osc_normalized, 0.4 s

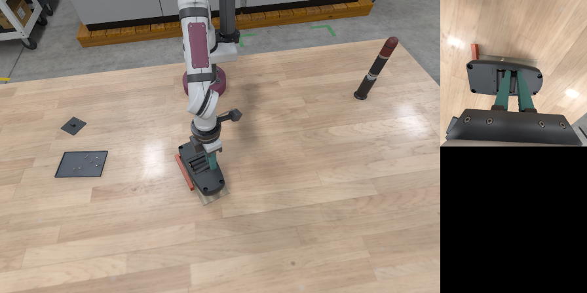R 411 -20 88, 0 1 -100, 95 33 0, 13. Camera 769 -24 697, -56 5 -83, 14 99 -3

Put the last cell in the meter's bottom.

[0.000, 0.000, 0.000, 0.000, 0.000, 0.000, 0.29]
